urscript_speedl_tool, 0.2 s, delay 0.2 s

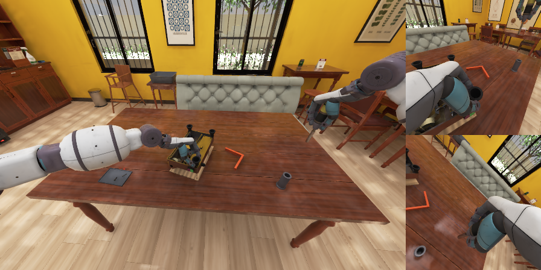R 495 318 491, 11 99 -6, -8 7 99, 22, tips 21 31 152, 33 75 153, 8 73 154. L -36 514 452, 45 84 -30, -56 0 -83, 13, tips 21 -33 153, 24 -77 155, 9 -55 79. Base. Head 0 38. Camera 662, 0 62 79, 100 0 0

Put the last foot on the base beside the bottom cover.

speedl(in_tool([0.000, 0.000, 0.000, 0.00, 0.00, 0.00]), a=5) # right
rq_move(239) # right
set_thumb([0.000, 0.000, 0.000]) # right
set_index([0.000, 0.000, 0.000]) # right
set_middle([0.000, 0.000, 0.000]) # right
speedl(in_tool([-0.008, -0.003, 0.011, -0.07, 0.03, -0.05]), a=5) # left
rq_move(255) # left
set_thumb([0.000, 0.000, 0.000]) # left
set_index([0.000, 0.000, 0.000]) # left
set_middle([0.000, 0.000, 0.000]) # left
set_base([0.000, 0.000, 0.00])
set_head([0.00, 0.00])
